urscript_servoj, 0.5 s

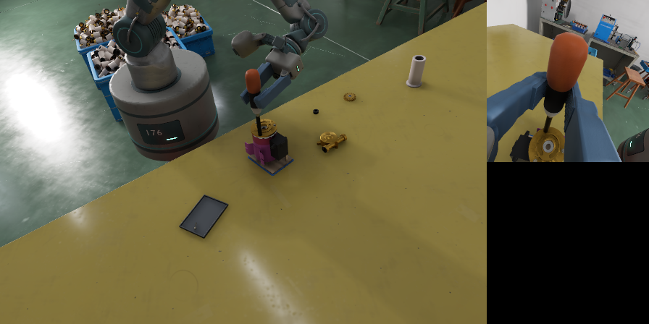R joints -70 35 107 -59 90 -33, 375 329 231, 67 -67 -32, -71 -70 0, 28. Torso joints 109. Base. Camera 1142 394 781, -70 -10 -71, -1 99 -13
servoj([-1.2209, 0.6086, 1.8726, -1.0308, 1.5648, -0.5838])
rq_move(177)
set_torso([0.109])
set_base([0.000, 0.000, 0.0000])

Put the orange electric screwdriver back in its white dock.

servoj([-1.2198, 0.5557, 1.8645, -1.0294, 1.5947, -0.6393])
rq_move(255)
set_base([0.000, 0.000, -0.0001])
